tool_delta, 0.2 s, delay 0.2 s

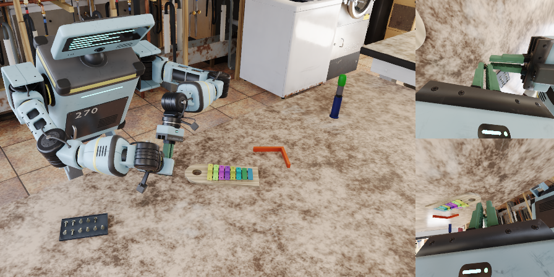R -131 790 1055, 13 75 65, -98 0 20, 10. L -122 773 1095, -11 83 -55, -43 -53 -73, 7. Base. Camera 915, 1 53 85, 100 -3 0

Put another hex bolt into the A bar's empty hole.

R532531479499513494501 L528461478511497492493 B500500500
